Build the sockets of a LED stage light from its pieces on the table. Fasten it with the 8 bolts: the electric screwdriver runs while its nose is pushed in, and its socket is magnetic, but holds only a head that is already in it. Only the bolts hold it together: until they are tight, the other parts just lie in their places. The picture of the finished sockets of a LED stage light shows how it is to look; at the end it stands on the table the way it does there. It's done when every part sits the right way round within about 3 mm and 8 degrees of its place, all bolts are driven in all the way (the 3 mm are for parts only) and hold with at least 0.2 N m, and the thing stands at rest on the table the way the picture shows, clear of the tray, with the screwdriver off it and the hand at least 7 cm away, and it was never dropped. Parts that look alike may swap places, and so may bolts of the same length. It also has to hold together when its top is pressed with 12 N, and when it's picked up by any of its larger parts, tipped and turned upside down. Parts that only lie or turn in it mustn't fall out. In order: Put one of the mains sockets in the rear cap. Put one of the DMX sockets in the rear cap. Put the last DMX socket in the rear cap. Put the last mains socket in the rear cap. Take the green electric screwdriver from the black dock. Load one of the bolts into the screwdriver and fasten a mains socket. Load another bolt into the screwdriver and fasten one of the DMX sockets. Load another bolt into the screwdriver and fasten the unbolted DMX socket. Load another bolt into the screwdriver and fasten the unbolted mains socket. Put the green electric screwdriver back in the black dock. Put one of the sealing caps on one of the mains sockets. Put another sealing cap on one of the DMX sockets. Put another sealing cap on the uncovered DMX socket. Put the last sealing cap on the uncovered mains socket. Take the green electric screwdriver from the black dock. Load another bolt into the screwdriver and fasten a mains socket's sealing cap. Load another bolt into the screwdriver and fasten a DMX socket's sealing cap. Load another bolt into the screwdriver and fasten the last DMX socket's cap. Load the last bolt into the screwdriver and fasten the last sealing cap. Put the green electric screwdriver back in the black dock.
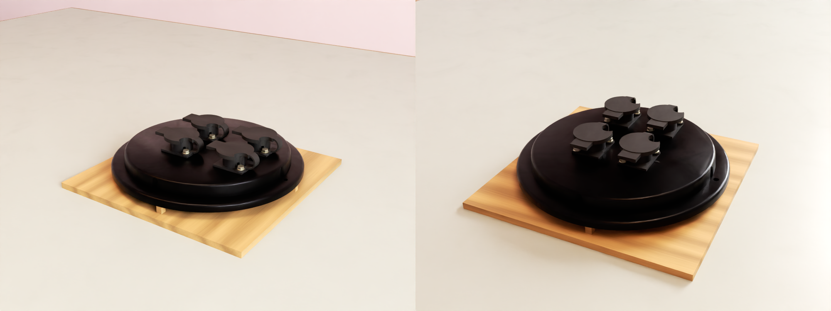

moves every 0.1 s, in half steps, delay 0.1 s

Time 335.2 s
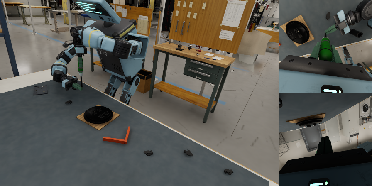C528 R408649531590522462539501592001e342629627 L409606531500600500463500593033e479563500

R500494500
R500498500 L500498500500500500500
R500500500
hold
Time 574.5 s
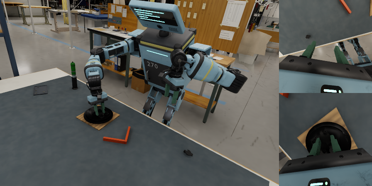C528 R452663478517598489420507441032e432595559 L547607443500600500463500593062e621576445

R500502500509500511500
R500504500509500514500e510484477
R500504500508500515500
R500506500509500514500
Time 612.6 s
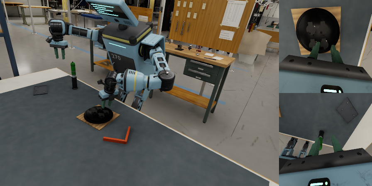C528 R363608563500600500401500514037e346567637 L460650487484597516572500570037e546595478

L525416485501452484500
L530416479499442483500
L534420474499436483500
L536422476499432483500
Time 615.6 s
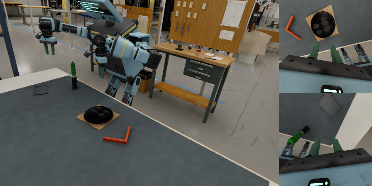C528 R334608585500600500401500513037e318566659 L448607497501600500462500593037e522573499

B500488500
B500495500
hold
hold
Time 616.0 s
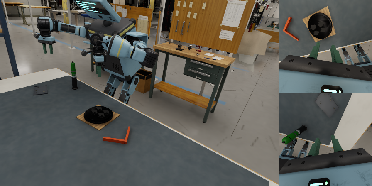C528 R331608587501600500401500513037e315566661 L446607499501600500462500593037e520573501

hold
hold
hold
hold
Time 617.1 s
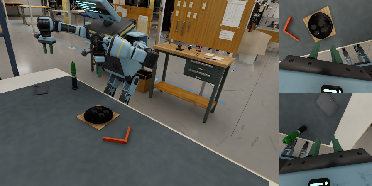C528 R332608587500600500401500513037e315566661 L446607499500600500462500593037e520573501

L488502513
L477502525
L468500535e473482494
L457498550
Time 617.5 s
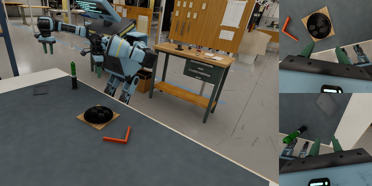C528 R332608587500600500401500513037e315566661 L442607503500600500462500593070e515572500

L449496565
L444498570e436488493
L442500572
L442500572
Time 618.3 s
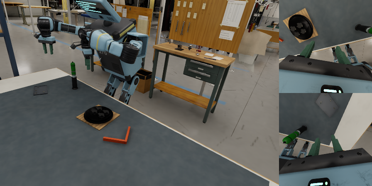C528 R332608587500600500401500513037e315566661 L418607533501600500462500593070e482567500

L442498572
L441498573
L440500575
L440502575
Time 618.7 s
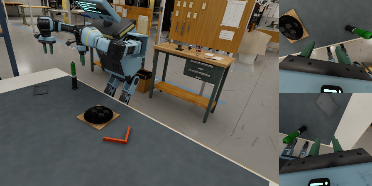C528 R332607587500600500401500513037e315566661 L405606549501600500462500593070e463565507

L440506572
L441506568e429490549
L444502568
L448504566
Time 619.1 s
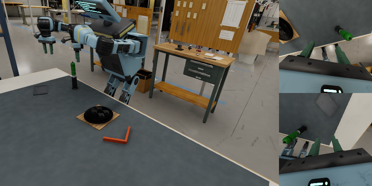C528 R332607587500600500401500513037e315565661 L391607565501600500462501593070e447563517

L453510563
L461510551
L472510537
L483510522
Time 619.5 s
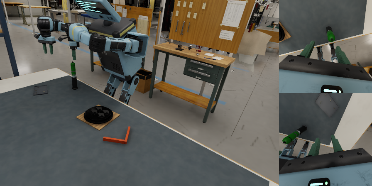C528 R331608587500600500401500513037e315566661 L382609578501600500462501593070e437564527

L492506509
L497504503
hold
hold
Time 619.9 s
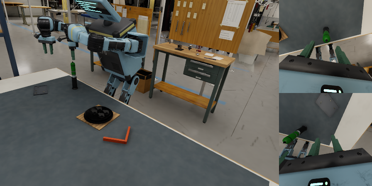C528 R332608587500600500401500513037e315566661 L380610580501600500462500593070e436565528

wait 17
L500502500
L499510499
L496520499
L496530499
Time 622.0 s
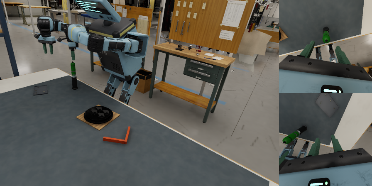C528 R332608587500600500401500513037e315566661 L380612580500600500462500593070e436566528

L496540499
L494552500
L494558500e497524500
L496556499
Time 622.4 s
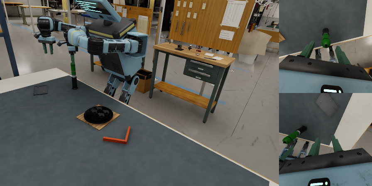C528 R332608587500600500401500513037e315566661 L379622580501600500462500593070e435572528

L499548499
L500540500
L500532500
L500522500
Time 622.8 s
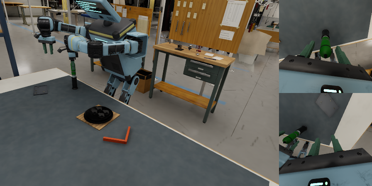C528 R332607587500600500401500513037e315566661 L378632580501600500462500593070e435577528

L500514500
hold
hold
L500500500500500500460
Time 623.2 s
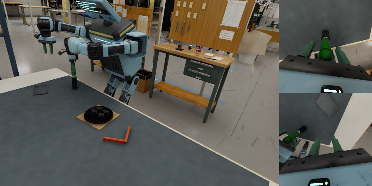C528 R332608587500600500401500513037e315566661 L378634580500600500462500593070e435578528

L500500500500500500460
L500500500500500500460
L500500500500500500460
L500500500500500500463
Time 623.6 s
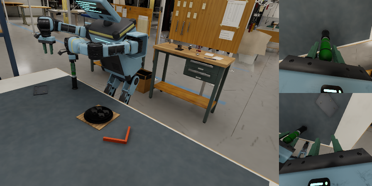C528 R332608587500600500401500513037e315566661 L378634580500600500462500593033e435578528

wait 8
L500498500
L500492500
L501480501
L501466501
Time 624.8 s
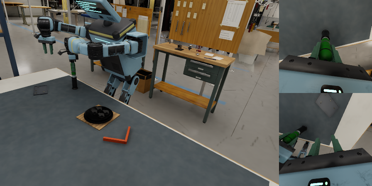C528 R331608587500600500401500513037e315566661 L378634580501600500462500593033e435577528

L501450501
L501434499
L501422499e501454501
L500416500
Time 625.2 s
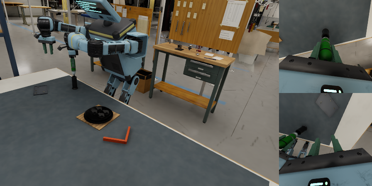C528 R332608587500600500401500513037e315566661 L379622580500600500462500593033e435569528

L497418503
L497428503
L500444500
L501464499
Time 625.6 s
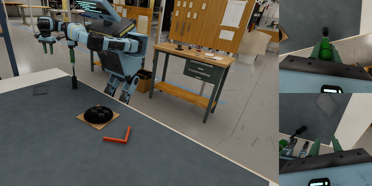C528 R332608587500600500401500513037e315566661 L378605580500600500462500593033e435561530

L500478500
hold
hold
hold
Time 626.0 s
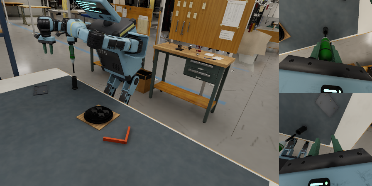C528 R332608587500600500401500513037e315566661 L378601580500600500462500593033e435560530

hold
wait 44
R499502499500500500532 L504498496
R498510496 L508498488
R497520489 L516498477
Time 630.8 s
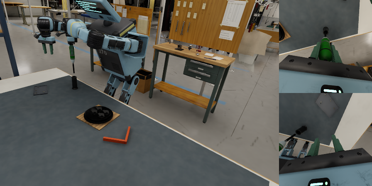C528 R331608586500600500401500514056e315566661 L379601579500600500462500593033e436560529

R491532481 L526498459e531498466
R485544472 L534498442
R481558464 L539498427
R480568460 L543500417
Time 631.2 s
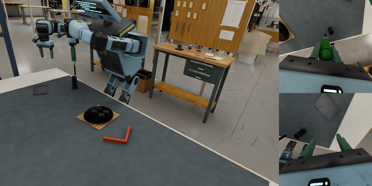C528 R328618580501600500401501514069e315570656 L386601567500600500462500593033e445561519

R475574459 L547502410e574498446
R473576459 L551502409e583480451
R476578461 L554502414
R480576466 L552506423
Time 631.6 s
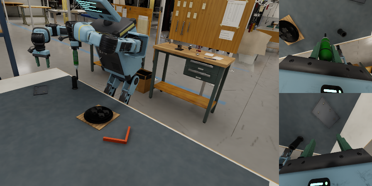C528 R323635571501600501401501513069e315576648 L397602547500600500462500593033e463560508

R483570468 L545510427
R486558474 L538508435e560506476
R491546483 L532508450
R495532490e501508487 L521508468
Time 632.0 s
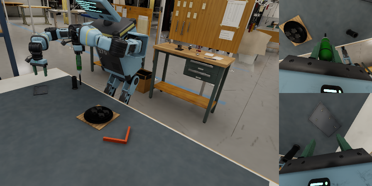C528 R320649566501600501401501513069e316583642 L406605533500600500462500593033e476563502

R495520493 L509506484
R497512497 L503504494
L500500500
hold
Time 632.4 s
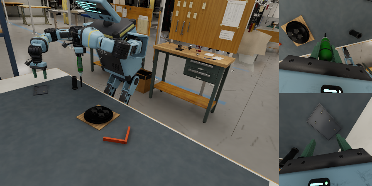C528 R319651565500600500401500513069e317583641 L408606531501600500462500593033e478564502

hold
L500498500
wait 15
R500502500500504500460
R499504501501510501460
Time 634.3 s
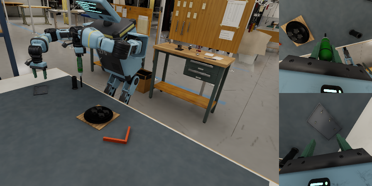C528 R319652565500600500401500515063e317583641 L408606531501600500462500593033e478564502

R494506503501520501460
R490508505503534503464
R489510506504546504500
R490512505505558507500
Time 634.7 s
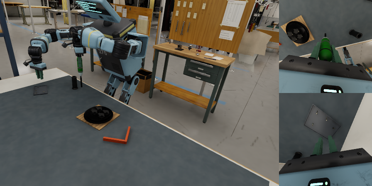C528 R317653566499600503408498538012e317584640 L408606531501600500462500593033e478564502

R487512505503566508500
R486512506503570508500e503500494
R486514506503570508500
R486516506502570510500
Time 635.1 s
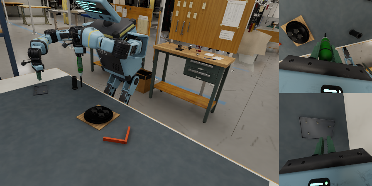C528 R314656567495600507439491579012e317585638 L408606531500600500462500593033e478564502

R488518508502570513500
R485514508502570513500
R488514508499568513500e501502493
R488514508499568513500
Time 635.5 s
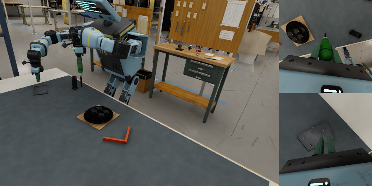C528 R311660569491599512489487599012e318587637 L408606531501600500462500593033e478564502

R487512505499570516500
R487512505499570516500
R487512505498568517500
R487512505497566519500e504504490
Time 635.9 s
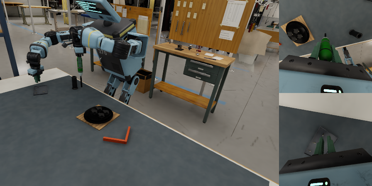C528 R309663570487598518542490590012e319589635 L408606531501600500462500593033e478564502

R489512506496562516500
R489510503495552514500
R493510502498540511500
R496506502498528509500
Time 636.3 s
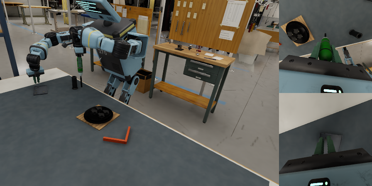C528 R306665571484596521575498566012e320591633 L408606531501600500462500593033e478564502

R497502500499516504500
R499500501500506503500
hold
hold
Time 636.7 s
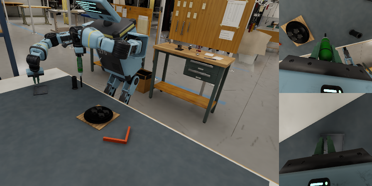C528 R306665571483596522580501561012e320591633 L408606531501600500462500593033e478564502

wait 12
R500506500
R500514500
R501520501
R501522501
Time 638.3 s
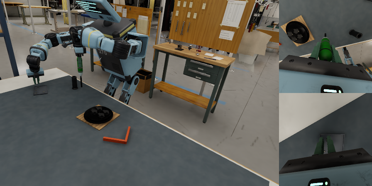C528 R306667571483596522580500560012e320592633 L408606531501600500462500593033e478564502

R500524500
R499522501
R501516501
R501508501
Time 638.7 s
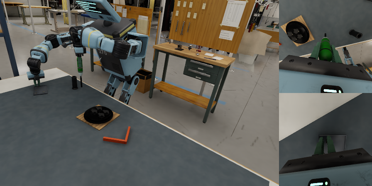C528 R306672571483596522580500561012e321595632 L408606531501600500462500593033e478564502

R500504500
hold
hold
hold
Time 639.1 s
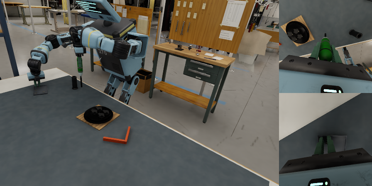C528 R306673571483596522580500561012e321595632 L408606531501600500462500593033e478564502

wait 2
R500502500
R497504500
R497506500
R499506499e501496496
R500506500
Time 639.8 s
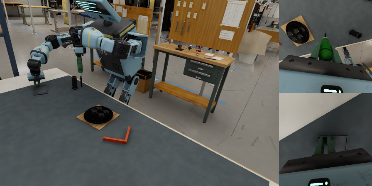C528 R306674571483596522580500560012e321595631 L408606531500600500462500593033e478564502

R500508500
R500500500
hold
hold
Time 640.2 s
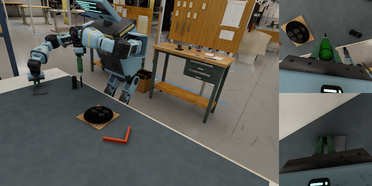C528 R306674571483596522580500561012e321595631 L408606531501600500462500593033e478564502

hold
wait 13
R500498500
R501498499
R501500499
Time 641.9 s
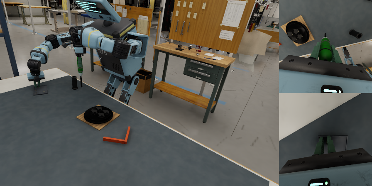C528 R306674571483596522580501561012e321595631 L408606531501600500462500593033e478564502

R503504500
hold
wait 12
R500504500500500500488
hold
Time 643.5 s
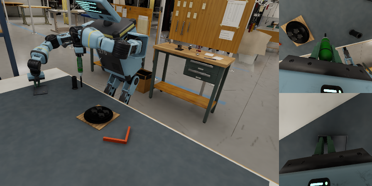C528 R306674571483596522580501561012e321595631 L408606531500600500462500593033e478564502

hold
hold
R500502500
R500496500
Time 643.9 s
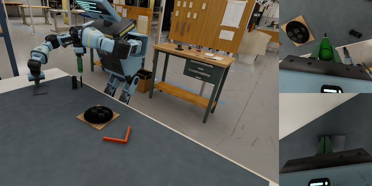C528 R306674571483596522580501561001e321595631 L408606531500600500462500593033e478564502

R501488499499500499500
R508478494498498496500
R521472492497496492500
R540470485494496483500
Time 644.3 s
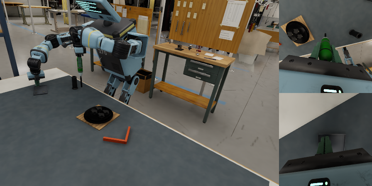C528 R308670570485597520579499562001e321593632 L408606531501600500462500593033e478564502

R560470479491494478500
R579476470486490471500
R595486465483488465500e500504503
R602490463480486463500
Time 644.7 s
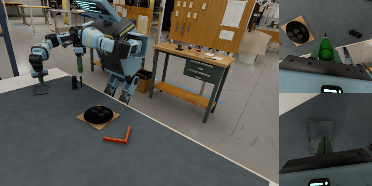C528 R325665563505599510573489568001e320593633 L408606531501600500462500593033e478564502

R603488461479486464500
R602488463477488466500
R602488463476488464500
R603486461476488464500e508524497
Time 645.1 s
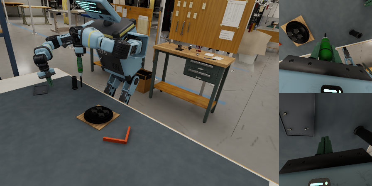C528 R348662555531595495562484577001e321598634 L408606531500600500462500593033e478564502

R603486461476488464500
R602486460474488466500
R600486459473490467500
R601486457470490467500
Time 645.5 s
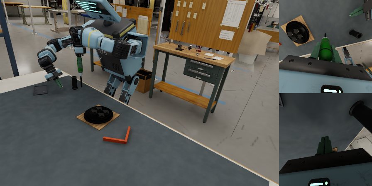C528 R370659546555581482550485585001e325606631 L408606531501600500462500593033e478564502

R600488456470490467500e526544483
R594486459472492469500
R590480463472494472500
R584480471475494474500
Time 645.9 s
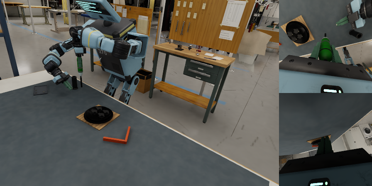C528 R392655537574561470542494591001e331616628 L408606531501600500462500593033e478564502

R575482474479496478500
R558488478485498487500
R545492484491498492500
R528496490
